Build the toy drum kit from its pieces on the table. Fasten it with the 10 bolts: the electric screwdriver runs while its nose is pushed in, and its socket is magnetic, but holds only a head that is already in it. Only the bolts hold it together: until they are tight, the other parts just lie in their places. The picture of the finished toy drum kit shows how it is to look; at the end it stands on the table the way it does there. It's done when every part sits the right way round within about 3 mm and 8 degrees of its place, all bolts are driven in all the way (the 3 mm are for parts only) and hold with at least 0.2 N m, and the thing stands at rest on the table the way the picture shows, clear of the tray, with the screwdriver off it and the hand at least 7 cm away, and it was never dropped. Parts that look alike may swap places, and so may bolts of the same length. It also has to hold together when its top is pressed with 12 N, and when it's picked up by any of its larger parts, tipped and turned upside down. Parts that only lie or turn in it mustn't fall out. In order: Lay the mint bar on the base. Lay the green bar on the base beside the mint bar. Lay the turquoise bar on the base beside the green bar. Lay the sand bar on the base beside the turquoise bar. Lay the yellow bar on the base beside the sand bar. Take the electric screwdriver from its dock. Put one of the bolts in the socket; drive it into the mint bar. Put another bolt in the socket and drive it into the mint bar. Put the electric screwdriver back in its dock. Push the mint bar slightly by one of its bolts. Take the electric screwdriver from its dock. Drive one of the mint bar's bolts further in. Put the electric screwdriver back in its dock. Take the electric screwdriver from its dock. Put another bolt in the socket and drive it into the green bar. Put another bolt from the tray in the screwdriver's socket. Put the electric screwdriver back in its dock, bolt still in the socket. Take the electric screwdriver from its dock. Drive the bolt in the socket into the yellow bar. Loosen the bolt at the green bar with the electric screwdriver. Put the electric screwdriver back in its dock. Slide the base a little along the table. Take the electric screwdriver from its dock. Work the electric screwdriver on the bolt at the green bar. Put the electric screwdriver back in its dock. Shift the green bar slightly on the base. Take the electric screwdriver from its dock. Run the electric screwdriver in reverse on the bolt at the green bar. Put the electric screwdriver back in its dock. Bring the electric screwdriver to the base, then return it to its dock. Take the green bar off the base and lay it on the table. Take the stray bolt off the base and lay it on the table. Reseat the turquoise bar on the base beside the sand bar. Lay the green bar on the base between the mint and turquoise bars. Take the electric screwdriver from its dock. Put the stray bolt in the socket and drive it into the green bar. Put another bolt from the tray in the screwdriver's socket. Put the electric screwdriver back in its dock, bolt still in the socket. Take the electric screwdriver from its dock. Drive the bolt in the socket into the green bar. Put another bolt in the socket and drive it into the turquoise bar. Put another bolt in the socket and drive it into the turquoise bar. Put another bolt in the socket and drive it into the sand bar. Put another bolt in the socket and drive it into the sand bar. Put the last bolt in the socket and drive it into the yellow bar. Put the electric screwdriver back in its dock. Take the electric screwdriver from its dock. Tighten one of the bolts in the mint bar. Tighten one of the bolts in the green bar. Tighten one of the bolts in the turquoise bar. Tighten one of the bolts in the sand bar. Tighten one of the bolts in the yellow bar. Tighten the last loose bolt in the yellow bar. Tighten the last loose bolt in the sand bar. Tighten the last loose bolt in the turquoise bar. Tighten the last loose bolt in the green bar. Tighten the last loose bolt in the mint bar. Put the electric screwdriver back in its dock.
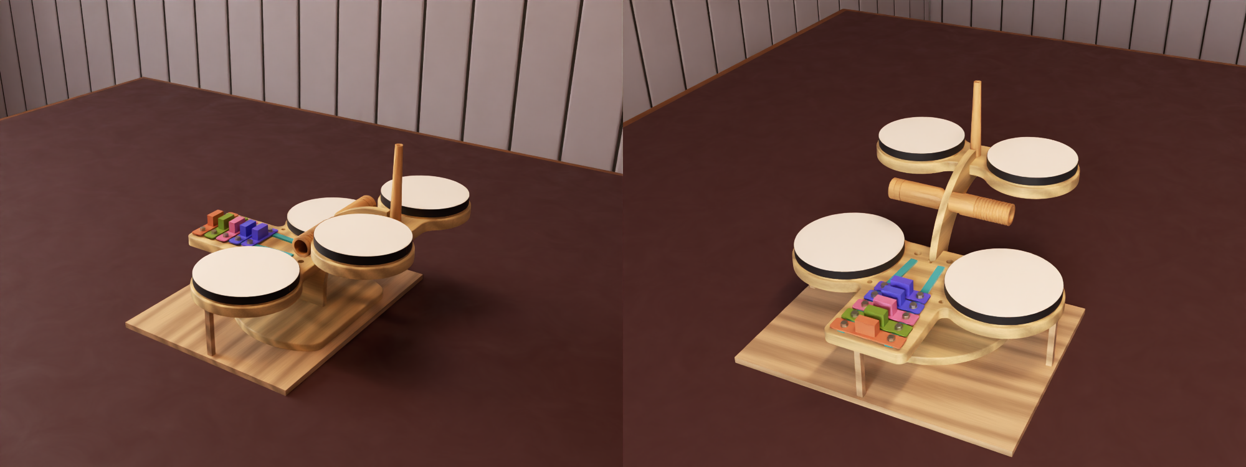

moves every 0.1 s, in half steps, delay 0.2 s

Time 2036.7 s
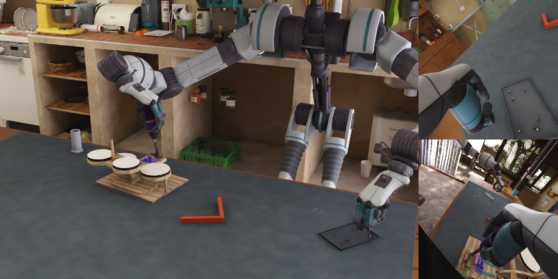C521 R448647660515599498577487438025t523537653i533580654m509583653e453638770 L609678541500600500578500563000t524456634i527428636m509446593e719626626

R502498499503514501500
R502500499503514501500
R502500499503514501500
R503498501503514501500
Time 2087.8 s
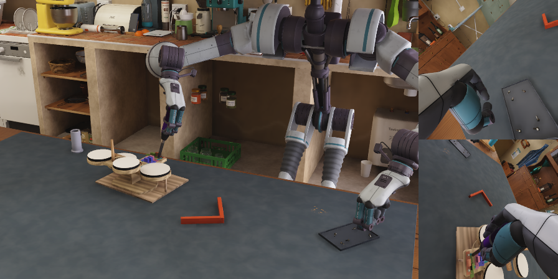C521 R462649659471596501530510405025t522537653i533580654m509583653e448619790 L609678541500600500578500563000t524456634i527428636m509446593e719626626

hold
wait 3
R499498498
R499496498
R499494498
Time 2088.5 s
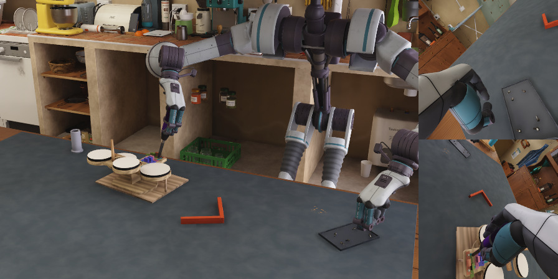C521 R462648659471596501530510405025t522537653i533580654m509583653e448619790 L609678541500600500578500562000t524456634i527428636m509446593e719626626

hold
R500494500
R501494502
R501494502
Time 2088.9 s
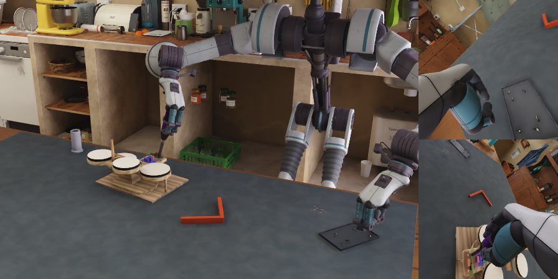C521 R462648658471596501530510405025t522537653i533580654m509583653e447619789 L609678540500600500578500562000t524456634i527428636m509446593e719626626

R501494502
hold
hold
hold
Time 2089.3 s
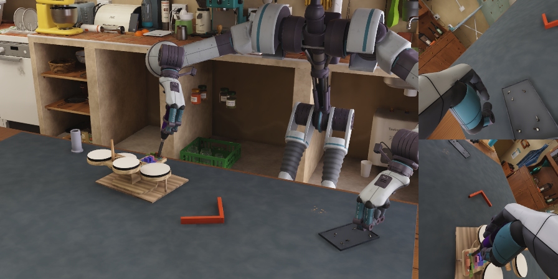C521 R462647659471596501530510405025t522537653i533580654m509583653e447618790 L609678541500600500578500562000t524456634i527428636m509446593e719626626

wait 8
R500496500
R501492502
R498486501501502497500
R493480500499508494500
R483476499498516485500
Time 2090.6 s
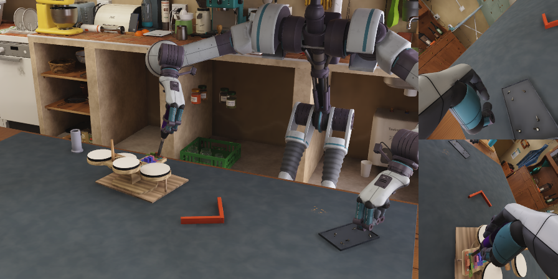C521 R462646659471596501530510405025t522537653i533580654m509583653e447618789 L609678541500600500578500562000t524456634i527428636m509446593e719626626

R474472500496522479500t499526491
R468472498496526474500
R468472498495530473500
R473476498496526474500
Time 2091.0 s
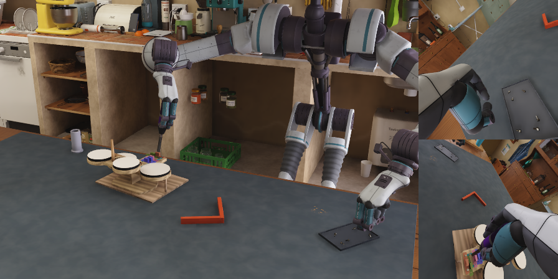C521 R458641659485599502517505402025t522537653i533580654m509583653e447617791 L609678541500600500578500562000t524456634i527428636m509446593e719626626

R478480499497518483500t500526491
R488488500499510491500
R496494500
Rt501526491
